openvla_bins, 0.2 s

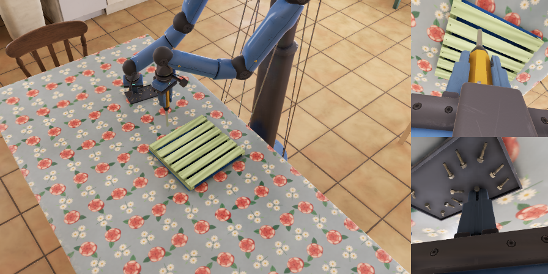R -360 -241 2100, -7 35 94, -99 6 -9, 2. L -164 -148 1686, -3 68 74, 59 -58 56, 29. Base. Camera 1414, 2 -68 -74

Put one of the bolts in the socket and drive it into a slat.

128 128 127 128 128 128 0 128 128 128 128 128 128 1 128 128 128
